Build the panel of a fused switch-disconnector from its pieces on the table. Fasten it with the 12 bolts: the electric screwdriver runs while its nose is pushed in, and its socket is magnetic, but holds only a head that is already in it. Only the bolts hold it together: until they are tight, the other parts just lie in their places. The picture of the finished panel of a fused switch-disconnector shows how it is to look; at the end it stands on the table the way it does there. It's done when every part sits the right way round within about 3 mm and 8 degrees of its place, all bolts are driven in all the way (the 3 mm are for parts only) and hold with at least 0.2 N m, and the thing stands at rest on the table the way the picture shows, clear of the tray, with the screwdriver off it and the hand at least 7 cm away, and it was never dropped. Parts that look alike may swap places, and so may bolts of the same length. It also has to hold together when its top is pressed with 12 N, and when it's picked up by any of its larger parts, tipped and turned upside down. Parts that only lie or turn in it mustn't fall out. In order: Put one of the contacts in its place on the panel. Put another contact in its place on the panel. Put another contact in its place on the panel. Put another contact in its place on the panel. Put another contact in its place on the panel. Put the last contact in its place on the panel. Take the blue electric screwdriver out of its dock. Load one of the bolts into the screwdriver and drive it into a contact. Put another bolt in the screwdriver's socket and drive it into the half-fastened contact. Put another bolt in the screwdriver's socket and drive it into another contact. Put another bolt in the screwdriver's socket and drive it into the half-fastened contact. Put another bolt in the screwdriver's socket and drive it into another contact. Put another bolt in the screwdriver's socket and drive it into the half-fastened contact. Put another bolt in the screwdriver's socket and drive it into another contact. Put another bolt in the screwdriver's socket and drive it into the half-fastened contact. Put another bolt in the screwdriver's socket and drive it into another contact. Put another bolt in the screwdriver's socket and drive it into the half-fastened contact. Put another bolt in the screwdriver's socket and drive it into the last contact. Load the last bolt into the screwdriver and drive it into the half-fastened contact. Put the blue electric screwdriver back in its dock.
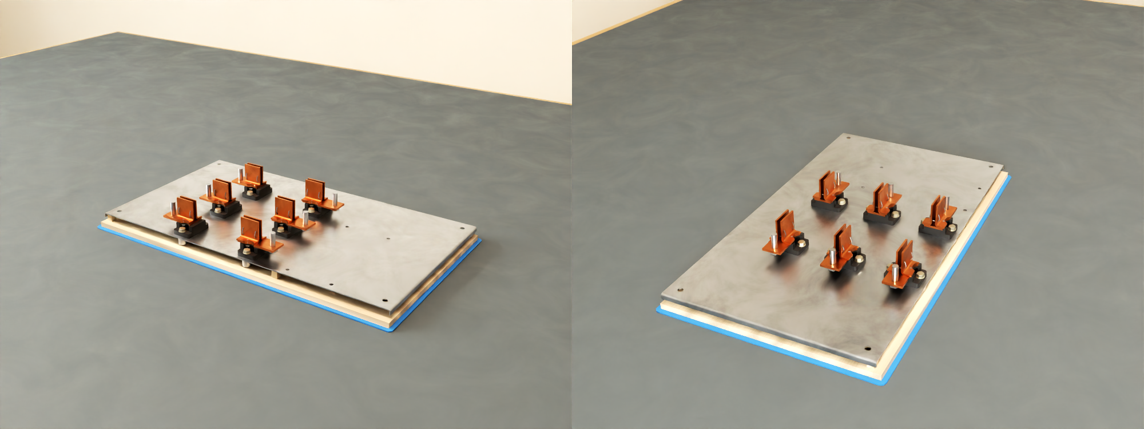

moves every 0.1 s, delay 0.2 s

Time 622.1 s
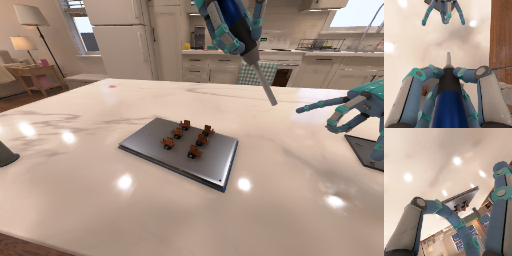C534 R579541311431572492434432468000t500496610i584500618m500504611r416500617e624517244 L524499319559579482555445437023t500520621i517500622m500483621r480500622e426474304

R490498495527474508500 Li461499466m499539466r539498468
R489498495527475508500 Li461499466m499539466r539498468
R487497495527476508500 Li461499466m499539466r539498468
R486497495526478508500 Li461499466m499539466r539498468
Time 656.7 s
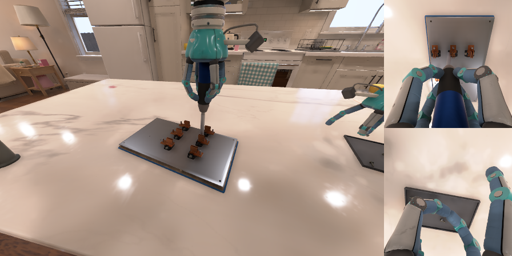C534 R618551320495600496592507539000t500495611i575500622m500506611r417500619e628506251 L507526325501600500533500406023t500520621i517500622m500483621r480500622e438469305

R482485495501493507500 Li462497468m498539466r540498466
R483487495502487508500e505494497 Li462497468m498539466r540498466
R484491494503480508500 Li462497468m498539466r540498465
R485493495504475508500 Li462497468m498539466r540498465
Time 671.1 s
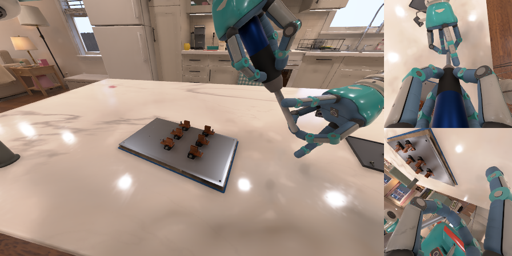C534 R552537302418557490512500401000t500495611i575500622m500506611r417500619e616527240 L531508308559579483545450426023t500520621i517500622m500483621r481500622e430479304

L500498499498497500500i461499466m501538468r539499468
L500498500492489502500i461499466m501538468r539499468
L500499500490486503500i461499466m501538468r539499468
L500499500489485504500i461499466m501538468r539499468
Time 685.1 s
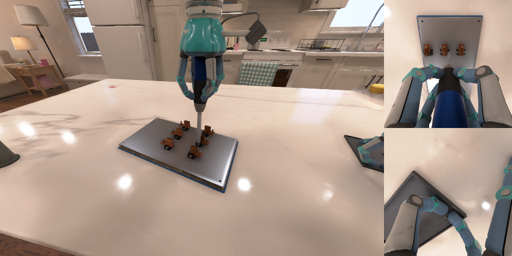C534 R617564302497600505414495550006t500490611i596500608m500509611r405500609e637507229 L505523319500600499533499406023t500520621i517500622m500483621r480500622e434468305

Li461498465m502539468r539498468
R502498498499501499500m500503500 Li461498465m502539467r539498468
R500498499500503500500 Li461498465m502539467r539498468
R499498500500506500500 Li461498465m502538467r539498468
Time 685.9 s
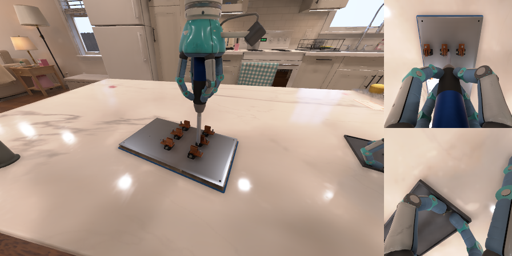C534 R618563301501600502420500560012t500487611i596500608m500513611r405500609e636507230 L505523319500600499533499406023t500520621i517500622m500483622r481500622e434468305

Li461498465m502539467r539498468
Li461498465m502539467r539498468
Li461498465m502539467r539498468
Li461498465m502539467r539498468
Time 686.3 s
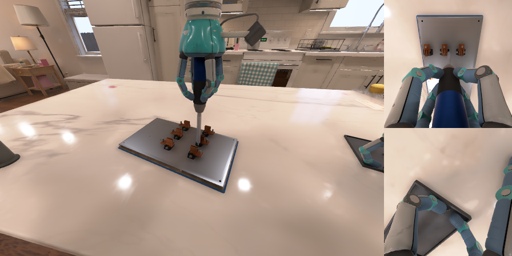C534 R618563301501600501421500562012t500487611i596500608m500513611r405500609e636507230 L505523319500600499533499406023t500520621i517500622m500483622r481500622e434468305

Li460498465m502539467r539498468
Li460498465m502539467r539498468
Li460498465m502539467r539498468
Li461498465m502539467r539498468
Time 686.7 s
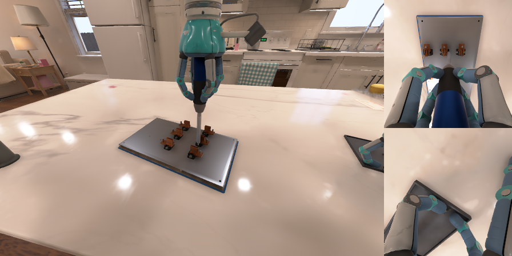C534 R618563301501600501421500562012t500487611i596500608m500513611r405500609e636507230 L505523319500600499533499406023t500520621i517500622m500483622r480500622e434468305

Li461498465m502539467r539498469
Li461498465m502539467r539498469
Li461498465m502539467r539498468
Li461498465m502539467r539498468
R501498498 Li461498465m502539467r539498468
Li460498465m502539467r539498468
R501498498 Li460498465m502539467r539498468
Li461498464m502539466r539498468
Li461498464m502539466r539498468
Li461498465m502539467r539498469
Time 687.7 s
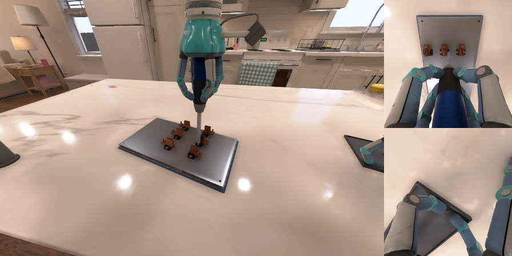C534 R618563300501600501421500562012t500487611i596500608m500513611r405500609e636507230 L505523319500600499533499406023t500520621i517500622m500483622r480500622e434468305

Li461498465m502539467r539498468
Li461498464m502539466r539498468
Li460498464m502539466r539498468
R500500500 Lt501474483i461498465m502539467r539498469
R500501500 Li461498465m502539467r539498469
R500502499 Li461498464m502539466r539498468
R500502499t500504501m500496501 Li460498464m502539466r539498468
Rt500504501 Li460498464m502539466r539498468
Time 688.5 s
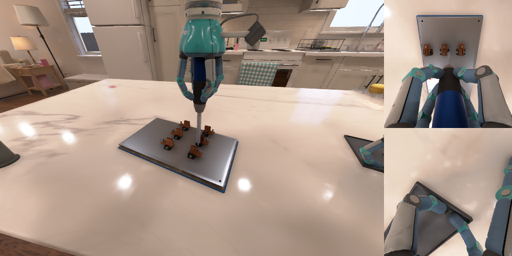C534 R618564301501600502421500562011t500488610i596500608m500512610r405500609e636507230 L505523319500600499533499406023t500520621i517500622m500483622r480500622e434468305

Rt500504501m500496501 Li460498465m502539467r539498469
R500502498t500504501m500496501 Li461498465m502539467r539498469
Rt500504501m500496501 Li460498464m502539466r539498468
Rt500504501m500496501 Li460498465m502539466r539498468
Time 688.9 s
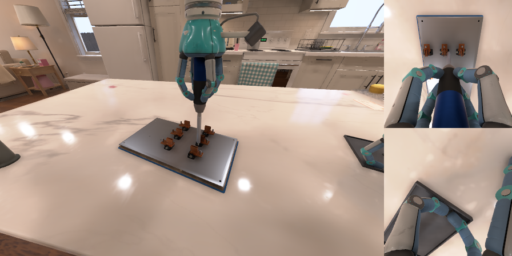C534 R619564301502600502421500562000t500493610i596500608m500507610r405500609e636507230 L505523319501600499533499406023t500520621i517500622m500483622r480500622e434468305

Rt500500499m500499499 Li460498464m502539466r539498468
R500503498t500501498i498500502m500496496r501500501 Li460498464m502539466r539498468
Ri496500504r503500503 Li460498464m502539466r539498468
Rt500503499i495500504m500495498r504500503e502498500 Li460498464m502539466r539498468
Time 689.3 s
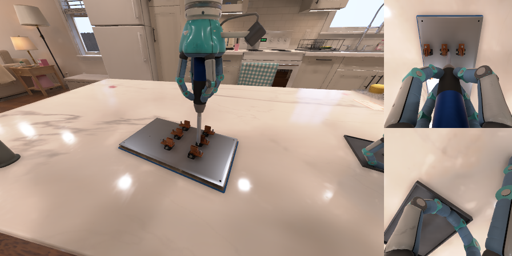C534 R619564301501600502421500562000t500494610i596500609m500506610r405500610e636508230 L505523320501600499533499406023t500520621i517500622m500483622r480500622e434468305

Ri496500504r504500503 Li460498464m502539466r539498468
Ri496500503r503500502 Li460498465m502539466r539498468
Rr505500504 Li460498465m502539466r539498468
Rr505500504 L501499499i460498464m502539466r539498468
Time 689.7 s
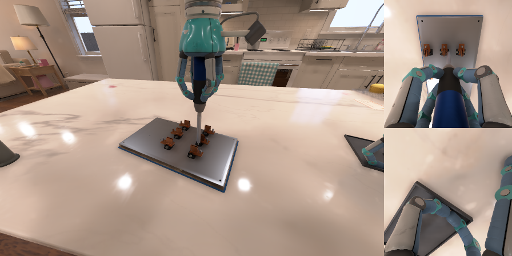C534 R618564301501600502421500562000t500494610i593500611m500506610r408500612e637506230 L505523319501600499533499406023t500520621i517500622m500483622r480500622e434468305

L501501499i460498464m502539466r539498468
R500503498r502500502 L501502499i460498465m502539466r539498468
R500504498r501500501 L501502499i460498465m502539466r539498468
L500502500i460498465m502539466r539498468
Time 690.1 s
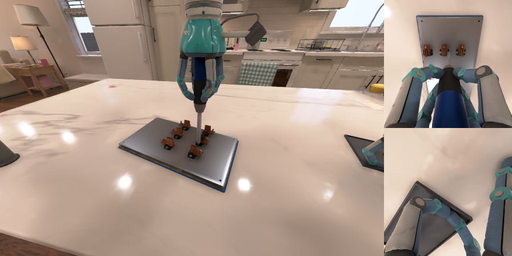C534 R618563301501600502421500562000t500494610i591500613m500506610r409500613e637506230 L505524319500600499533499406023t500520621i517500622m500483621r480500622e434468305

R500505498 L500503500i461498465m502539466r539498468
R500504498 L500503500i461498465m502539466r539498468
Li461498465m502539466r539498468
R500502498 L500502499i461498465m502539466r539498468
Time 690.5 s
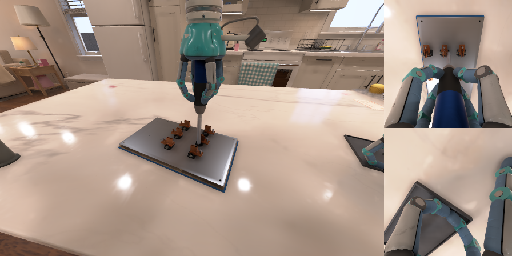C534 R618564301501600502421500562000t500494610i591500613m500506610r409500613e637506230 L505524320501600500533499406023t500520621i517500621m500483621r480500622e435469305

R500499498 L500502499i461498465m502539466r539498468
R500496498 Li461498465m502539466r539498468
R501494499m500495496 Li461498465m502539466r539498468
R501494499t500504497i499500500m500494495r502500501 L500502499i461498465m502539466r539498468
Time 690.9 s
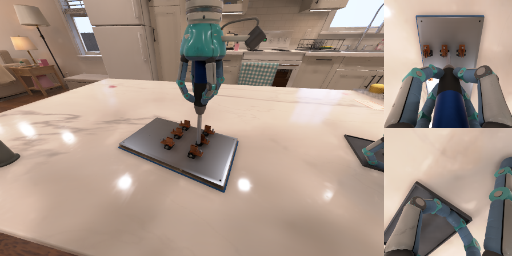C534 R618563300501600501421500562000t500495611i589500615m500506611r410500614e637506230 L505524320500600500533500406023t500520621i517500621m500483621r480500622e435469305

Rt500505497m500493495r502500502 Li461498465m502539466r539498468
R500497500t500505496i500500499m500492494r502500502 Li461498465m502539466r539498468
Ri501500500r505500503 Li461498465m502539466r539498468
Ri501500499r504500502 Li461498465m502539466r539498468
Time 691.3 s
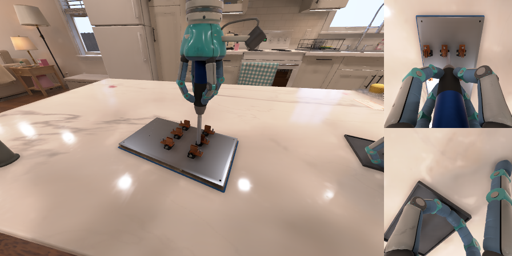C534 R618562300501600501421500562000t500495611i585500618m500506611r412500615e637505230 L505524319500600500533500406023t500520621i517500621m500483621r480500622e435469305

Ri501500499r502500501 L499502499i461498465m502539466r539498468
Ri499500500 Li461498465m502539466r539498468
Ri496500502 Li461498465m502539466r539498468
Ri495500503 Li461498465m502539466r539498469
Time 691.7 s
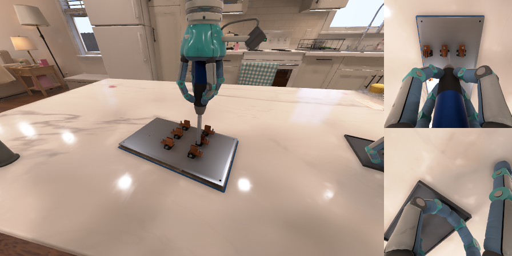C534 R618562300501600502421500562000t500495611i585500618m500506611r418500620e637505230 L505525319500600500533500406023t500520621i517500621m500483621r480500622e434469305

Ri495500503 Li461498465m502539466r539498468
Ri496500502 Li461498465m502539466r539498468
Ri497500501 Li461498465m502539466r539498468
Li461498465m502539466r539498468
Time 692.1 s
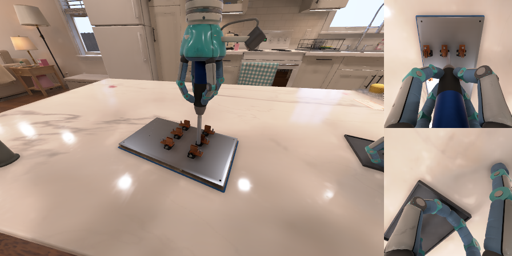C534 R618562300501600502421500562000t500495611i581500620m500506611r419500620e637505230 L505525319500600500533500406023t500520621i517500621m500483621r480500622e434469305

Ri497500501 Li461498465m502539466r539498468
Ri496500502 Li461498465m502539466r539498469
Li461498465m502539466r539498469
Li461498465m502539466r539498468
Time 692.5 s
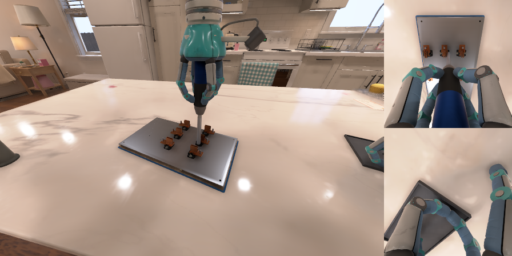C534 R618562300501600501421500562000t500495611i579500620m500506611r419500620e637505230 L505525319500600500533500406023t500520621i517500621m500483621r480500622e434469305

Li461498465m502539466r539498468
L499502500i461498465m502539466r539498469
Li461498465m502539466r539498469
R500498500 Li461498465m502539466r539498469
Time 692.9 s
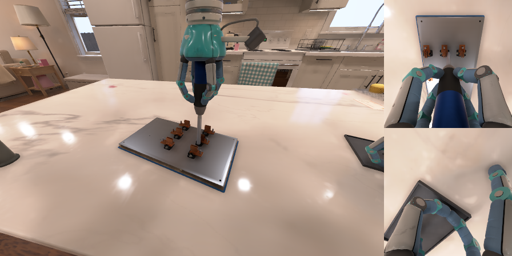C534 R618561300501600501421500562000t500495611i578500621m500506611r419500620e637505230 L505525319500600500533500406023t500520621i517500621m500483621r480500622e434469305

R500497500 Li461498465m502539466r539498468
R499495499500501500500 L500502499i461498465m502539466r539498468
R498493499500502500500 Li461498465m502539466r539498469
R498491500500503500500 L499502499i461498465m502539466r539498469
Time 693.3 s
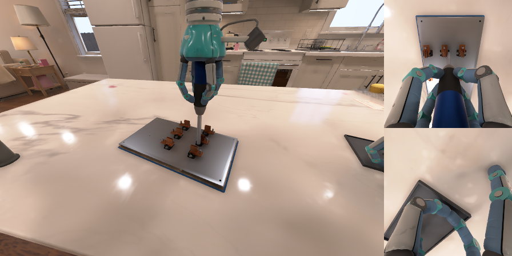C534 R618561300501600501421500562000t500495611i577500621m500506611r419500620e637505230 L505525320500600499533499406023t500520621i517500621m500483621r480500622e434469305

R497489500500505501500 Li461498465m502539466r539498469
R494486500500508502500 Li461498465m502539466r539498468
R491484500500510503500 Li461498465m502539466r539498468
R488482500499511504500 L499503499i461498465m502539466r539498469
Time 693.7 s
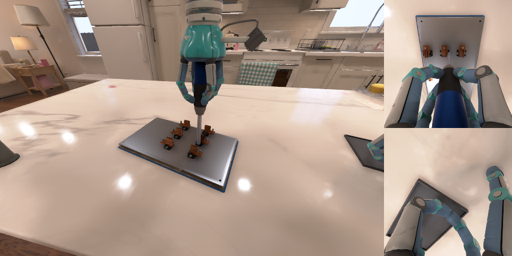C534 R617557300500600501427499568000t500495611i576500622m500506611r419500620e638504231 L505525319500600500533499406023t500520621i517500621m500483621r480500622e434469305

R486481500498512505500 Li461498465m502539466r539498469
R485481500498511506500 Li461498465m502539465r539498468
R483482499499508507500 Li461498465m502539465r539498468
R482483500500503508500 Li461498465m502539465r539498468
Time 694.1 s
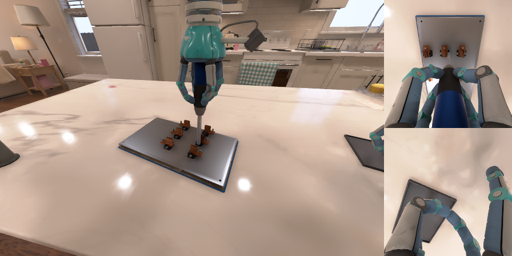C534 R612550300494600500438496578000t500495611i576500622m500506611r419500620e637504233 L505525319500600500533499406023t500520621i517500621m500483621r480500622e434469305

R481486500500497508500 Li461498465m502539466r539498469
R482489500501491509500 Li461498465m502539465r539498468
R483492500503485509500 Li461498465m502539465r539498468
R484494500505479509500 L499503499i461498465m502539465r539498468
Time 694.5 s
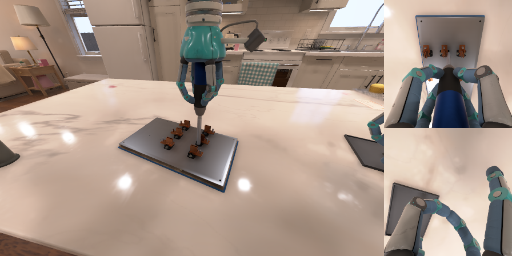C534 R603544301481598500438488577000t500495611i576500622m500506611r419500620e636505234 L505525319501600500533499406023t500520621i517500621m500483621r480500622e434469305

R484495499507474510500 Li461498465m502539465r539498468
R485497500508471510500 Li461498465m502539465r539498468
R485498500510469510500 Li461498465m502539465r539498468
R484498500511468511500 Li461498465m502539465r539498468
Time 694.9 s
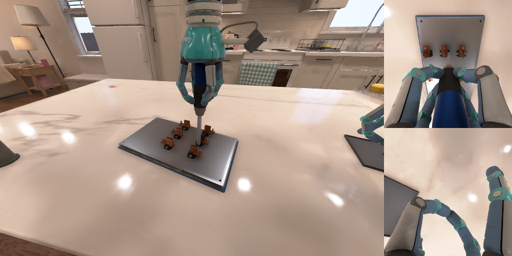C534 R596543301469595500420474554000t500495611i576500622m500506611r419500620e636506234 L505525319501600500533499406023t500520621i517500621m500483621r480500621e434469305

R484498500512468511500 Li461498465m502539465r539498468
R485498500514469510500 Li461498465m502539465r539498468
R485497500515470511500m500491493 L500502500i461498465m502539465r539498468
R485497499516470511500 Li461498465m502539465r539498468
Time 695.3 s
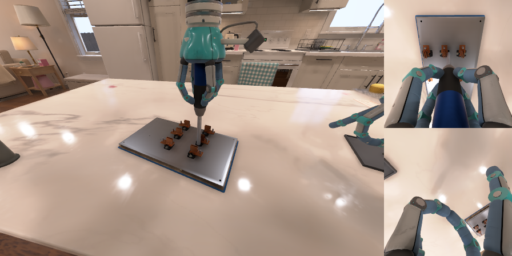C534 R589542301455589497411456507000t500495611i576500622m500506611r419500620e634509235 L505525319501600500533499406023t500520621i517500621m500483621r480500621e434469305

R485498500518471511500 Li461498465m502539465r539498468
R484498500519472511500 L499502499i461498465m502539465r539498468
R484498500519472511500 Li461498465m502539465r539498468
R485498500519474511500 Li461498465m502539465r539498468
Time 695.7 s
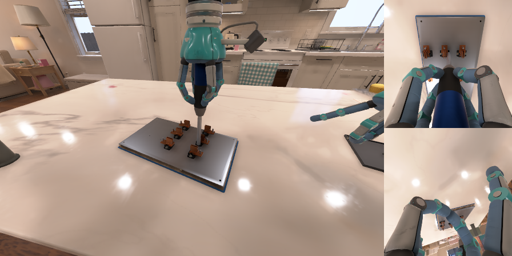C534 R581542302441581496430447452000t500495611i576500622m500506611r419500620e631513235 L505525320500600499533499406023t500520621i517500621m500483621r480500621e435469305

R486498500519475511500 Li461498465m502539465r539498468
R485498500520476511500 Li461498465m502539465r539498468
R484498500521477511500 Li461498465m502539465r539498468
R483497500522478511500 Li461498465m502539465r539498468
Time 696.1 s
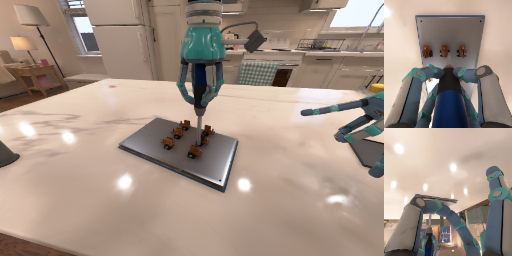C534 R575541302432573494459455420000t500495611i576500622m500506611r419500620e628517236 L505525319500600499533499406023t500520621i517500621m500483621r480500621e434469305

R481496500520480511500 Li461498465m502539465r539498468
R480496500518483509500 Li461498465m502539465r539498468
R480496500516486508500 Li461498465m502539465r539498468
R480495500513489506500 Li461498466m502539466r539498469
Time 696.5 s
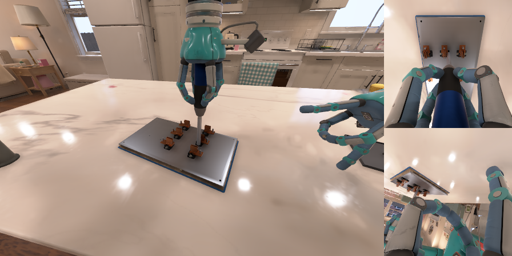C534 R567540302423563492493479403000t500495611i576500622m500506611r419500620e623522237 L505525319500600500533499406023t500520621i517500621m500483621r480500621e434469305

R480494500510491505500 Li461498465m502539465r539498468
R482494500507494504500 Li461498465m502539465r539498468
R484494500504497502500 Li461498465m502539465r539498468
R487495500502498501500 Li461498465m502539465r539498468
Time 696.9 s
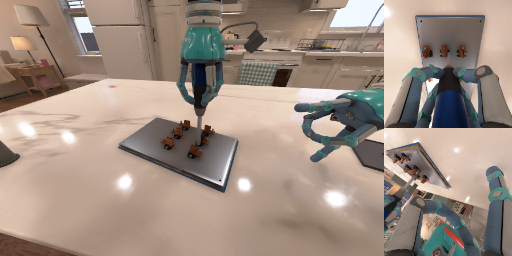C534 R558538302419558490510497401000t500495611i576500622m500506611r419500620e619525239 L505525320500600499533499406023t500520621i517500621m500483621r480500622e434469305

R489495500t500505497 Li461498465m502539465r539498468
R492496500 Li461498465m502539465r539498468
R495497500 Li461498465m502539465r539498468
R497498499 Li461498465m502539465r539498468
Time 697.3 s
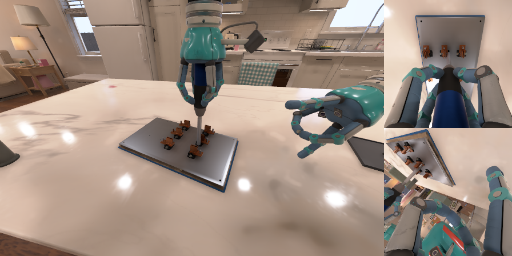C534 R552537302419557490512500401000t500495611i576500622m500506611r419500620e617526241 L505525319500600499533499406023t500520621i517500621m500483621r480500621e434469305

R498498499 Li461498465m502539465r539498468
Li461498465m502539465r539498468
R500498500 Li461498465m502539465r539498468
Li461498465m502539465r539498468
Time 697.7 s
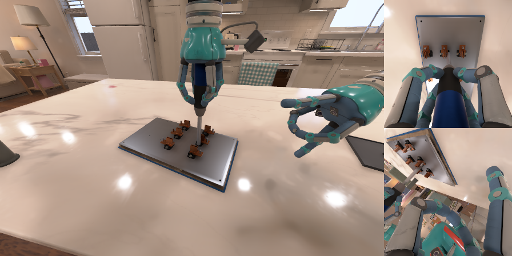C534 R551536302419557490512500401000t500495611i576500622m500506611r419500620e617526241 L505525319500600499533499406023t500520621i517500621m500483621r480500621e434469305

Li461498465m502539465r539498468
Li461498465m502539465r539498468
Li461498465m502539465r539498468
Li461498465m502539465r539498468
Li461498465m502539465r539498468
Li461498465m502539465r539498468
Li461498466m502539465r539498469
Li461498466m502539465r539498469
Li461498465m502539465r539498468
Li461498465m502539465r539498468
Li461498466m502539465r539498469
Li461498466m502539465r539498469
Li461498466m502539465r539498469
Li461498466m502539465r539498469
Li461498466m502539465r539498469
Li461498466m502539465r539498469
Li461498466m502539465r539498469
Li461498466m502539465r539498469
Li461498466m502539465r539498469
Li461498466m502539465r539498469
Li461498466m502539465r539498469
Li461498466m502539465r539498469
Li461498466m502539465r539498469
Li461498466m502539465r539498469
Li461498466m502539465r539498469
Li461498466m502539465r539498469
Li461498466m502539465r539498469
Li461498466m502539465r539498469
Li461498466m502539465r539498469
Li461498466m502539465r539498469
Li461498466m502539465r539498469
Li461498466m502539465r539498469
Li461498466m502539465r539498469
Li461498466m502539465r539498469
Li461498466m502539465r539498469
Li461498466m502539465r539498469
Li461498466m502539465r539498469
Li461498466m502539465r539498469
Li461498466m502539465r539498469
L499504499t500483491i473498482m502528482r527498484
L499506498t500497499i494500498m500506498r505500498
L498507497t500501500i501500500m500499500r499500500
Lt500502500i502500500m500498500r498500500
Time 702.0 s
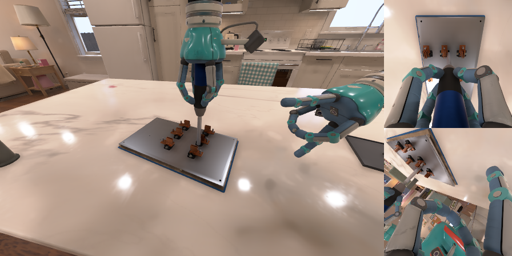C534 R551536302419557490512500401000t500495611i576500622m500506611r418500619e617526241 L505526319501600500533499406024t500520621i517500622m500483622r480500622e434469305

Lt500494498i488500495m500512495r512500496
Lt500481491i471500483m500529483r529500484
Lt500472482i460500468m500540467r540500469
Lt500472481i461500466m500540466r540500467
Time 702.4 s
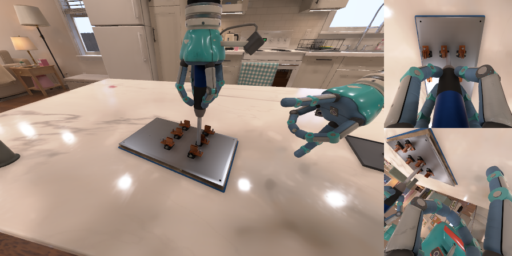C534 R551536302419557490512500401000t500495611i576500622m500506611r418500619e617526241 L505526319501600500533500406026t500521621i518500622m500482622r479500622e434470305

Li461500467r539500468
hold
L499505499
hold
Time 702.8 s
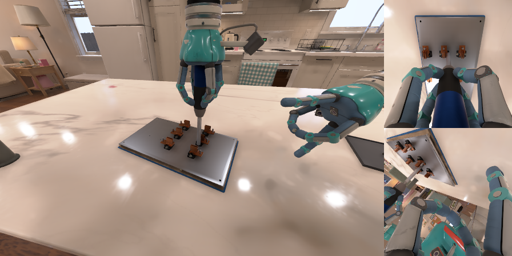C534 R551536302419557490512500401000t500495611i576500622m500506611r418500619e617526241 L505526319501600500533500406023t500520621i517500621m500483621r480500621e434470305

L499503499
L499500499
L499494499
Rt500504497 L500486499499499499500
L502477499499497497500
L507469498497494493500
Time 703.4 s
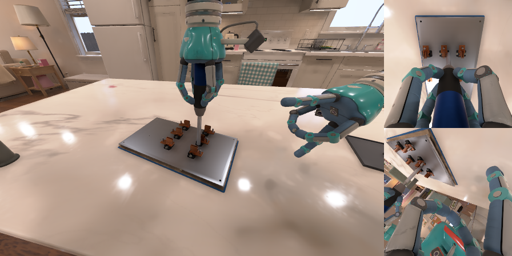C534 R551536302419557490512500401000t500495611i576500622m500506611r417500619e617526241 L505525319501600499533499406023t500520621i518500622m500483622r481500622e434468305

L512468498495491488500
L518468499492486483500
L522469499489483479500
L524472498487482477500
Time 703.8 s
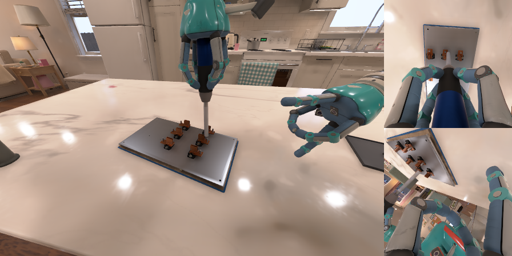C534 R551536302419557490512500401000t500495611i576500622m500506611r417500619e617526241 L510511319518598493545485412023t500520621i517500622m500483622r480500622e431466305

L523476496487482478500
L521482492488485482500
L518488488490490486500
L514495485494494491500
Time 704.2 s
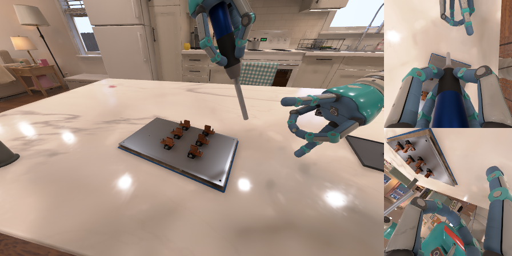C534 R551536302419557490512500401000t500495611i576500622m500506611r417500619e617526241 L520502317547587485555457429023t500520621i517500621m500483622r480500622e427471305

L509500484497497495500
L506502486
L504501489
L502500493500500500500
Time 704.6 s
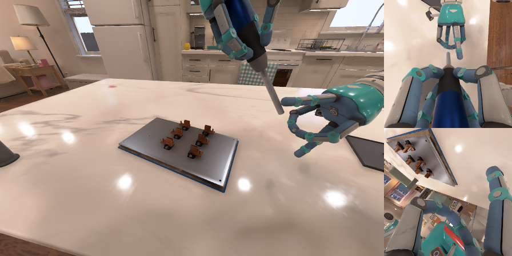C534 R551536302419557490512500401000t500495611i576500622m500506611r417500619e617526241 L526501311558579482555445437023t500520621i517500621m500483622r480500622e427475304

L500499496
L500499498
hold
L500498498
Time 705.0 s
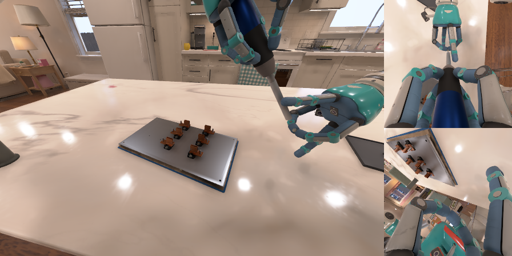C534 R551536302419557490512500401000t500495611i576500622m500506611r417500619e617526241 L527502309558579482555445437023t500520621i517500621m500483622r480500622e427476304

Li461499467
Li461499467
Li461499467
Li461499467
Li461499467
Li461499467
Li461499467
Li461499467
